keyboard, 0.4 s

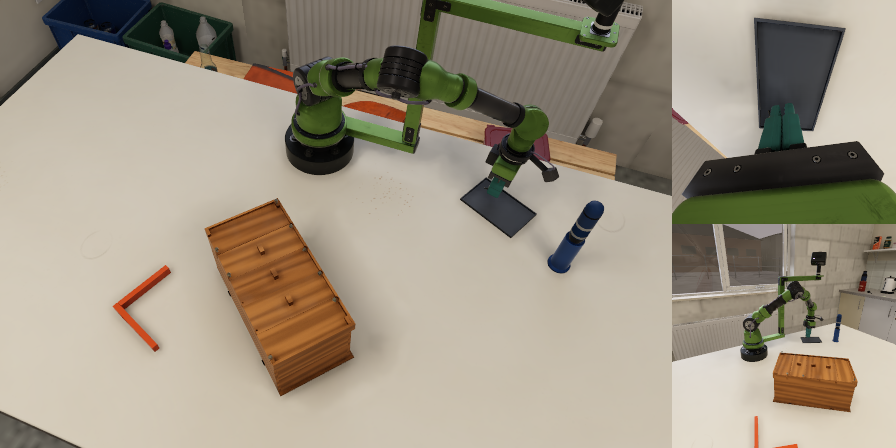R 375 977 792, -6 100 4, -53 0 -85, 6. Camera 1014, 1 82 58, 100 -1 0

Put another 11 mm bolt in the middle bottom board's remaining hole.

> a33 r63 s19 k4 e10 j4 x6
